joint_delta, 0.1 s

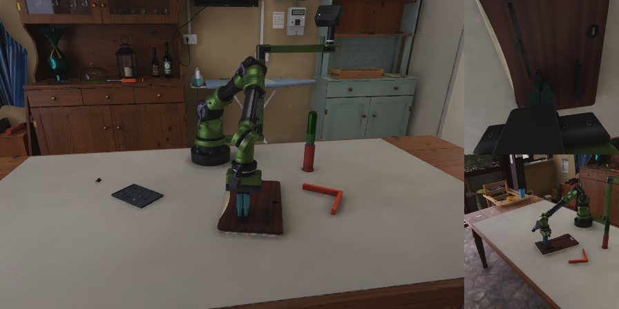R joints -34 52 -43 85 20 69 157, 490 52 30, 0 -1 -100, 26 97 -1, 6. Camera 1257 -93 507, -92 14 -36, 15 99 0

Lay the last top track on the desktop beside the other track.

R500501501502502497500515
